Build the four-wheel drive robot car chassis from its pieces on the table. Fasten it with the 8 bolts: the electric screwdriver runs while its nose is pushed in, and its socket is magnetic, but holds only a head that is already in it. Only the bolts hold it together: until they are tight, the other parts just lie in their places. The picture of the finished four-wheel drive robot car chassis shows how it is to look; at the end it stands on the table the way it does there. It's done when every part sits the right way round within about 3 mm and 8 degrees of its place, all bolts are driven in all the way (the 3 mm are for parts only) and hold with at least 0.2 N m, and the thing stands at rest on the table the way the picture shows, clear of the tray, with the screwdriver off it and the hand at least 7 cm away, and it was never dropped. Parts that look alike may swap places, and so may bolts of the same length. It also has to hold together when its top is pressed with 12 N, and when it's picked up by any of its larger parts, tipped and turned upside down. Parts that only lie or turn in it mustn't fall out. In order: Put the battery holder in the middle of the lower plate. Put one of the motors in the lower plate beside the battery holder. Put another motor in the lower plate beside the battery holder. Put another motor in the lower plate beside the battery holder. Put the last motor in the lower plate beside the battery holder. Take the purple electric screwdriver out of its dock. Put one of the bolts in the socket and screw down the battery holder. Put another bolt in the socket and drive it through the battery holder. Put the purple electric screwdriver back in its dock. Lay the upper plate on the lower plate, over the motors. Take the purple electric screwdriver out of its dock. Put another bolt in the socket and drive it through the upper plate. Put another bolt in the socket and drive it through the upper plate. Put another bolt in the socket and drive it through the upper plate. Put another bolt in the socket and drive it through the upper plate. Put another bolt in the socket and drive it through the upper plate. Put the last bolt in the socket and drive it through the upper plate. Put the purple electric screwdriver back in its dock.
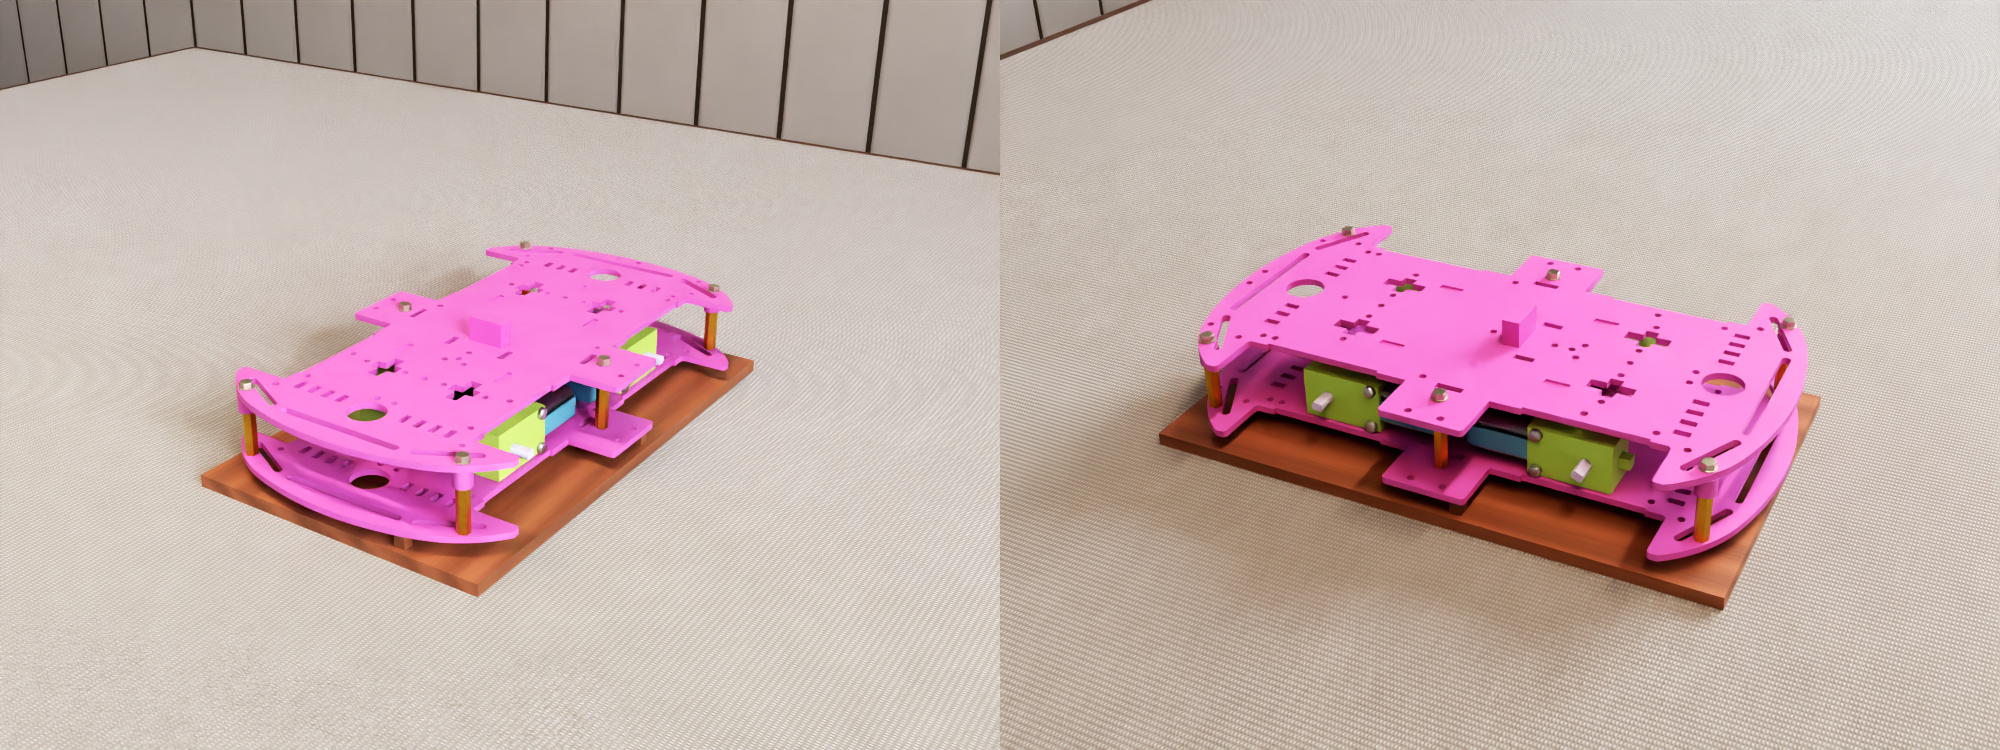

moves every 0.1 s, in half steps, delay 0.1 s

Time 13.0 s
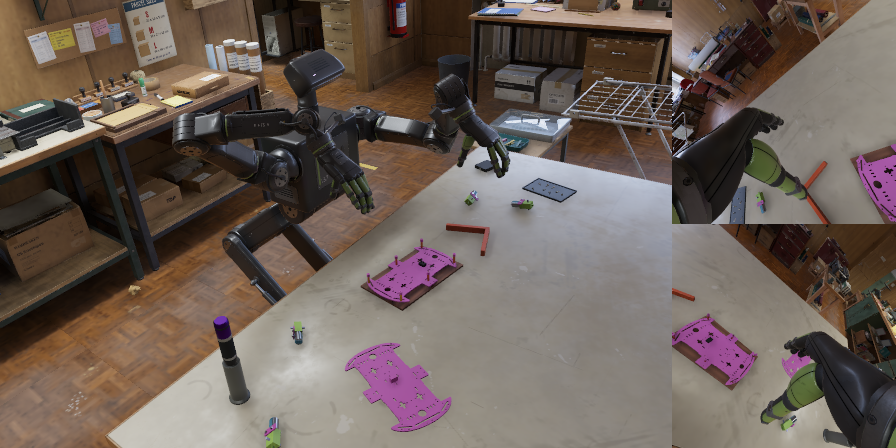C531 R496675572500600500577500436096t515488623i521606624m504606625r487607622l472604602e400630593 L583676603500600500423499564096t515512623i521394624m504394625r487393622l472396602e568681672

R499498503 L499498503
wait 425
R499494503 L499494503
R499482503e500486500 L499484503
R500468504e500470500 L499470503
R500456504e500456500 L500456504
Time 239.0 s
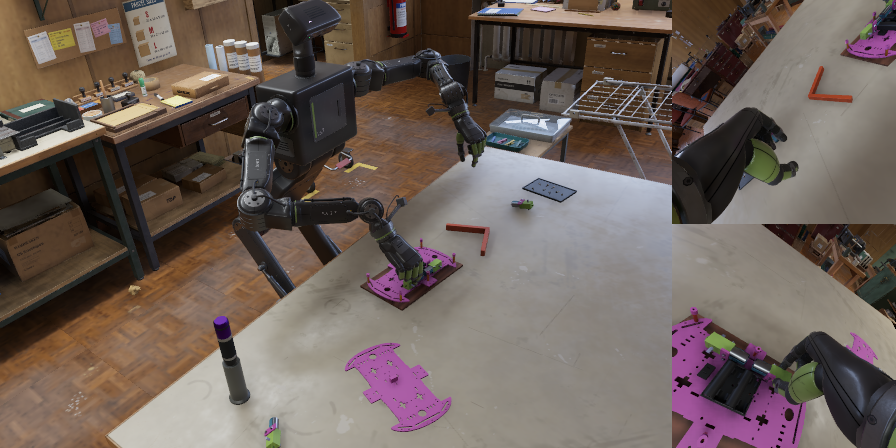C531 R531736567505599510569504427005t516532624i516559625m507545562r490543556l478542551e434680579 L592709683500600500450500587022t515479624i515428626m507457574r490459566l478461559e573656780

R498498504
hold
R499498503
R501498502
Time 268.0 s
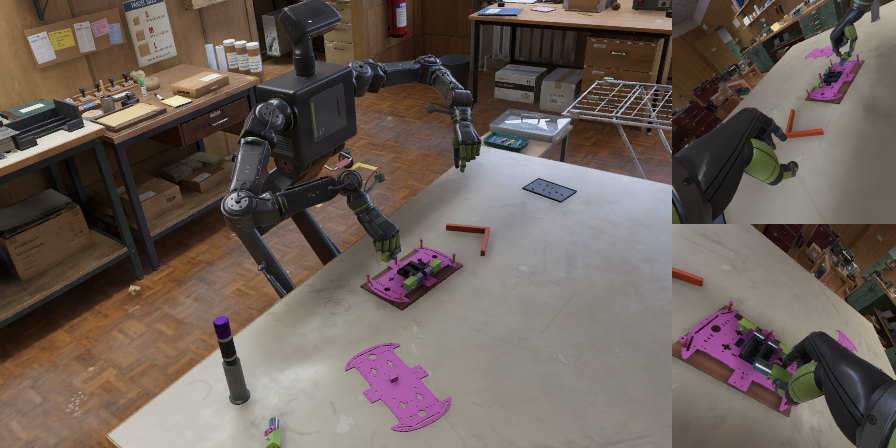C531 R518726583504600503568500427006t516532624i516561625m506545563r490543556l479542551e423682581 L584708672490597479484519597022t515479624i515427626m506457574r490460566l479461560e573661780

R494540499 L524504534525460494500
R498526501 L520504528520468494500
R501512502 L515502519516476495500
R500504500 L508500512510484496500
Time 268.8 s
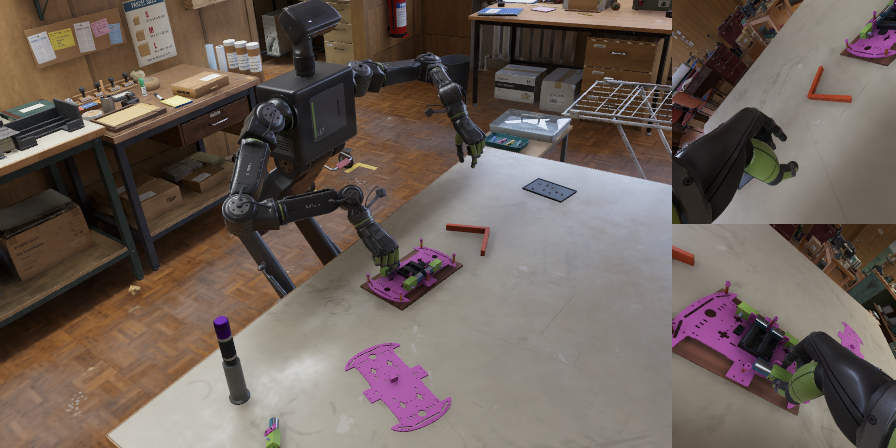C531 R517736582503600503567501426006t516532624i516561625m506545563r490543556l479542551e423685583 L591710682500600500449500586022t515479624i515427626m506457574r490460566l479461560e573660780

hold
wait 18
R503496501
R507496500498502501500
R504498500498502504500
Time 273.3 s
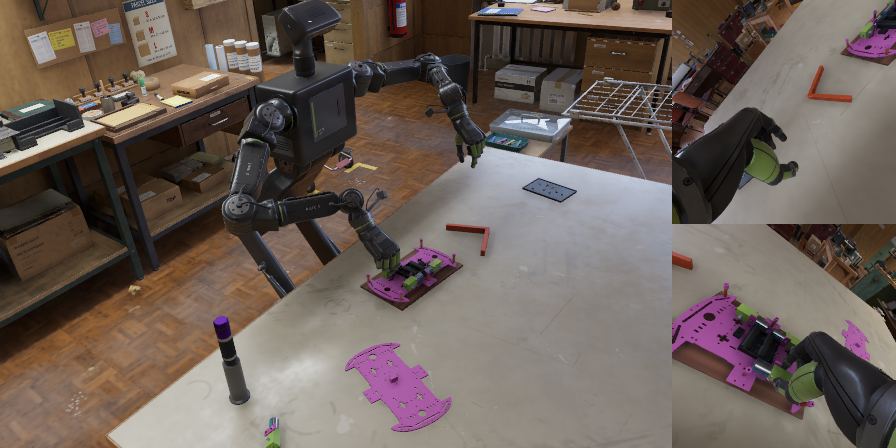C531 R518737582506600506566501425001t516534623i516557624m506545563r490543555l479542551e422685583 L591710682500600500449500586022t515479624i515427626m506456574r490460566l479461560e573660780

hold
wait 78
Rt501505499i501496499
Rt500501500i500499500
Rt500498500i500502500
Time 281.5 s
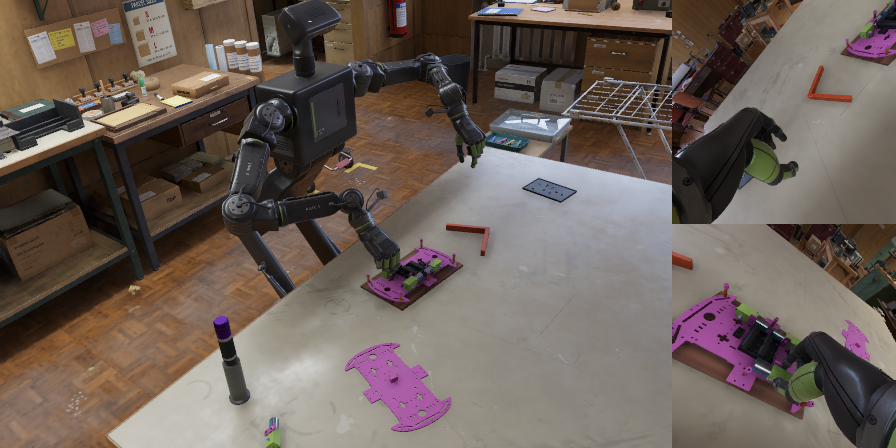C531 R518738582506600506566501425001t516534623i516557624m506545563r490543555l479542551e422685583 L591710682500600500449500586022t515479624i515427626m506456574r490460566l479461560e573660780

Rt500496500i499504500
Rt500492500i499509500m500499502r500499502l500499502
Rt500491500i500510501m500499506r500499505l500498504
Rt500494501i500508501m500499508r500499505l500498506
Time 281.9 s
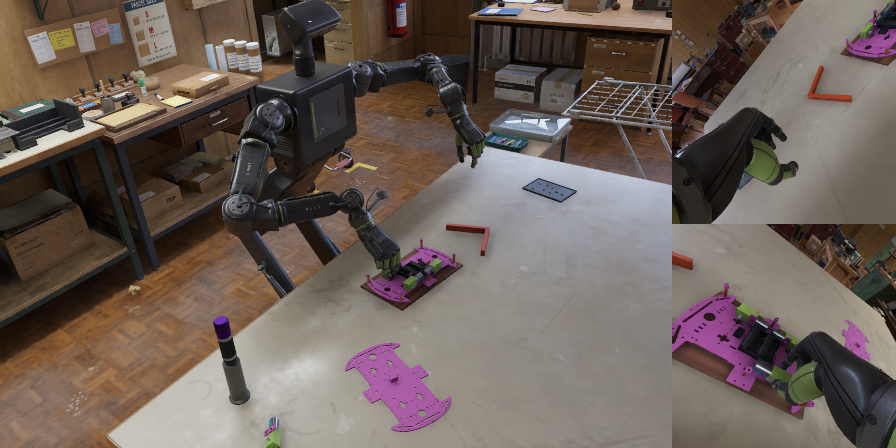C531 R518738582506600506566501425008t516530624i516561624m506544563r490543556l479542551e423685583 L592710682500600500449500586022t515479624i515427626m506456574r490460566l479461560e573660780

Ri500505501m500499507r500499505l500498505
Rt499499500m500500506r500499505l500499504
Rr500499505l500500503
R496494500r500499504l500500502
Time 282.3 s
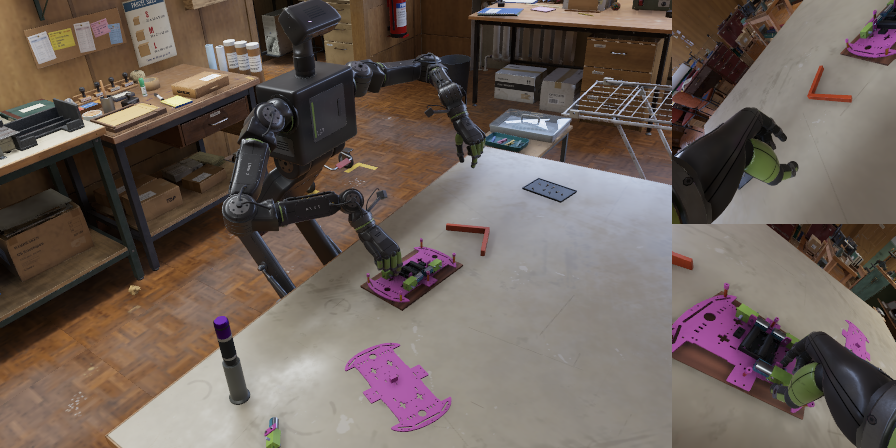C531 R518738582506600506566501425018t516524624i515570625m506543572r490541562l479539557e423685583 L591710682500600500449500586022t515479624i515427626m506456574r490460566l479461560e573660780

R497486499
R500470500
R498452501
R497438499500494500500
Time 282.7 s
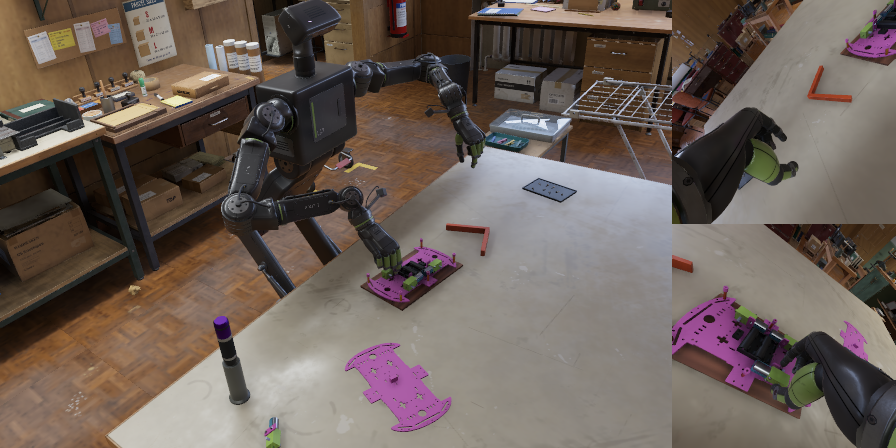C531 R518736582506600506566501425018t515523624i515570625m507543574r490540566l479539559e422684582 L591710682500600500449500586022t515479624i515427626m506456574r490460566l479461560e573660780

R497434499498482501500
R486436497494468502500t500499501i499502500
R463440495492454503500
R450448492493452504500t500498500i500502500
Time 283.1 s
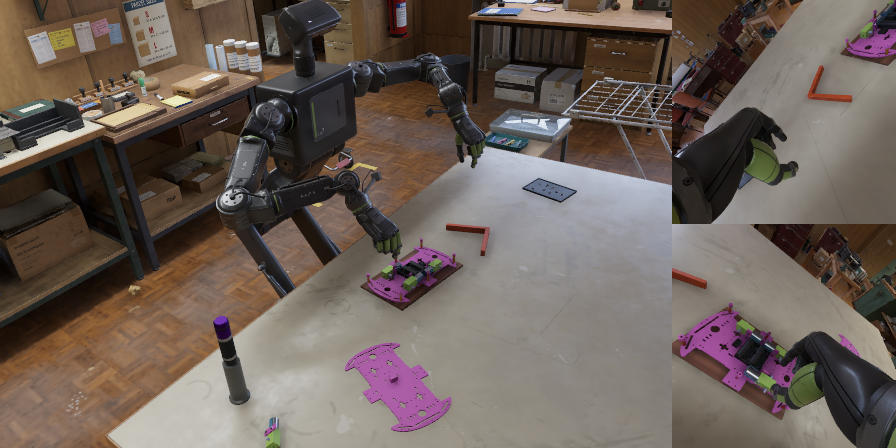C531 R517721581504600505576500435019t515523624i515570625m507543574r490540566l479539559e420677580 L592710682500600500449500586022t515479624i515427626m506456574r490460566l479461560e573660780

R451456491495458503500
R463468495496468500500
R476476496497480499500
R487484499498490501500
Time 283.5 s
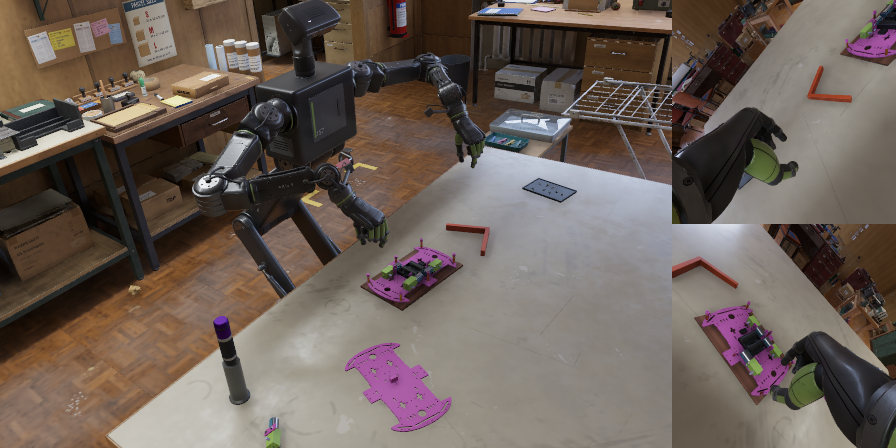C531 R507712580501600500592499461021t515521624i515572625m507543574r490540566l479539559e407666581 L591710682500600500449500586022t515479624i515427626m506456574r490460566l479461560e573660780

hold
R498498501501498502500
hold
hold
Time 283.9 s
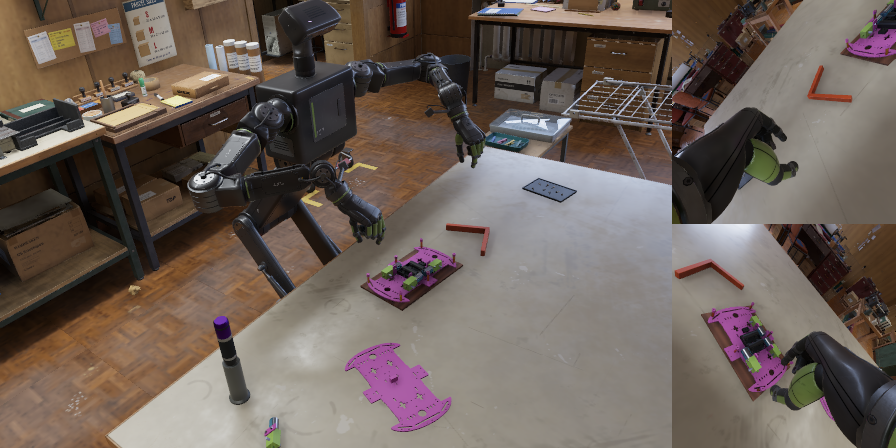C531 R506710579500600500594500466022t515521624i515572625m507543574r490540566l479539559e406665581 L591710682500600500449500586022t515479624i515427626m506456574r490460566l479461560e573660780

hold
B501496500
B503486500
B506472500
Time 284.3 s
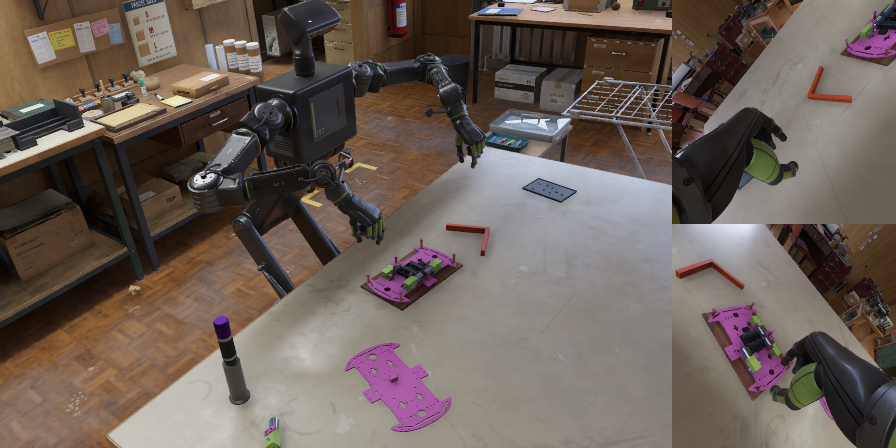C531 R505710579500600500594500466022t515521624i515572625m507543574r490540566l479539559e406665581 L591710682500600500449500586022t515479624i515427626m506456574r490460566l479461560e573660779

B508460500
B510452499
B512445499
B513443499
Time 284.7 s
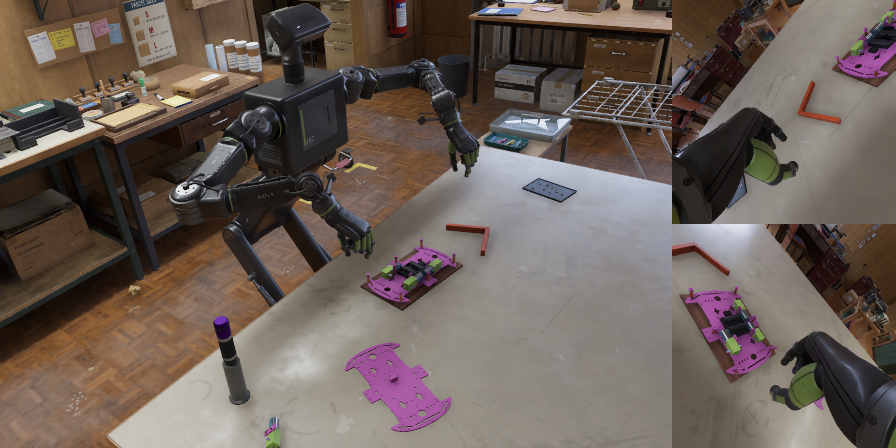C531 R496710561500600500594500466022t515521624i515572625m507543574r490540566l479539559e397665567 L582709664500600500450500586022t515479624i515427626m506456574r490460566l479461560e566660764

B512444500
B511448500
B510455499
B508465499
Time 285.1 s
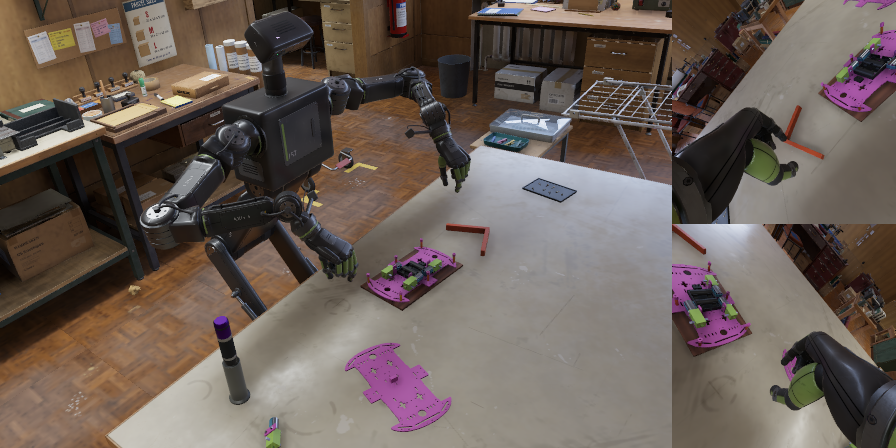C531 R484710539500600501594500466022t515521624i515572625m507543574r490540566l479539559e386665544 L570710642500600500450500586022t515479624i515427626m506456574r490460566l479461560e554660742

R502496506 B505476500
B502489500
hold
hold
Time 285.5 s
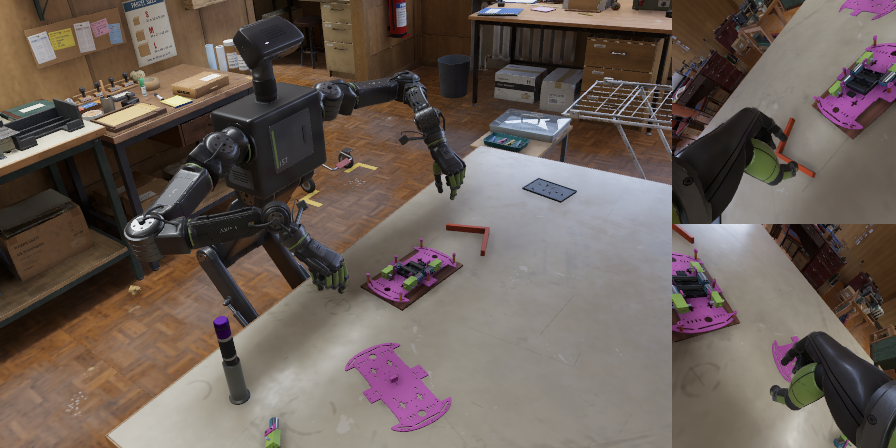C531 R480710531500600501594500466022t515521624i515572625m507543574r490540566l479539559e381665534 L566710634501600500450500586022t515479624i515427626m506456574r490460566l479461560e548660732

hold
hold
hold
hold
